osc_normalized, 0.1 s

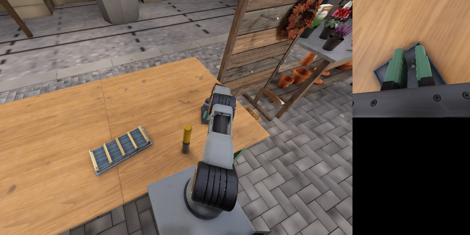R 454 -258 36, -47 61 -64, 79 61 0, 16. Base. Camera 9 138 774, 56 -23 -79, -38 -92 0

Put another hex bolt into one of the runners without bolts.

[0.000, 0.000, -0.017, 0.000, 0.000, 0.000, 0.72, 0.000, 0.000, 0.000]
